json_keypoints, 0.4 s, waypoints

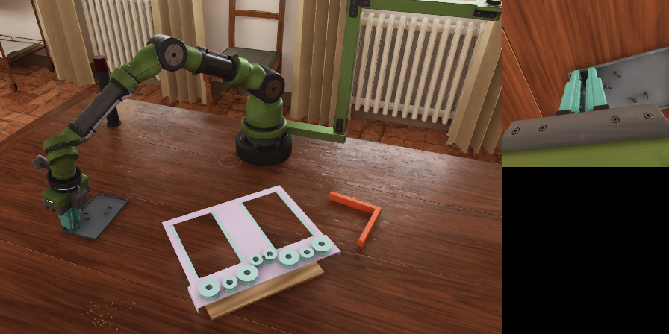R 474 -324 780, -1 -21 -98, -100 4 0, 11. Camera 1028 359 1478, -76 -30 -58, -35 93 -1
{"arm": {"points": [475.0, -299.6, 897.4, 489.4, -324.9, 780.0, 458.9, -323.8, 780.0]}}

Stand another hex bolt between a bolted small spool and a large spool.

{"arm": {"points": [474.4, -300.3, 895.6, 492.9, -325.1, 778.1, 455.4, -323.6, 777.9]}}
